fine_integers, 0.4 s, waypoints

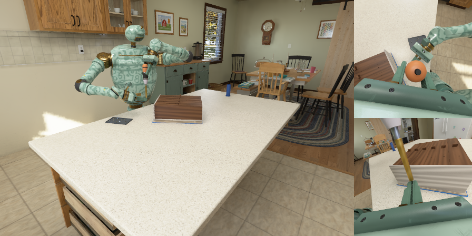R 505 -7 873, -1 95 -31, 100 1 0, 2. L 505 4 1057, 25 -45 -86, -88 -48 0, 35. Base. Camera 1854 -268 1240, -88 33 -35, 35 94 0
50531,-690,87344,-14309,-14479,-10383,183,50478,436,105744,23965,-14275,6665,3499,0,0,0

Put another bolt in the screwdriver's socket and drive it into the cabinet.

50417,-1074,87531,-14294,-14460,-10398,298,50438,446,105787,23956,-14261,6646,0,2,-9,0
